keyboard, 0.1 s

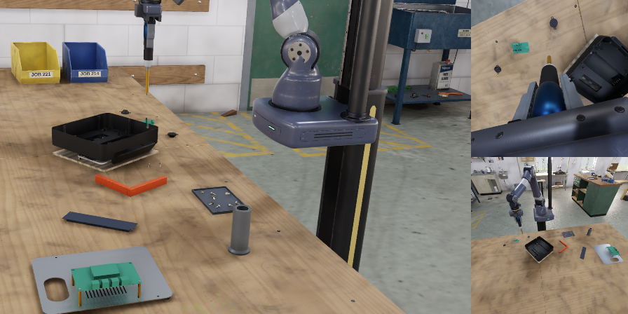R -240 370 2035, -2 100 -1, 33 0 -94, 34. Base. Camera 664, 3 33 94, 100 -8 0

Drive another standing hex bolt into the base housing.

> a1 s3 x34
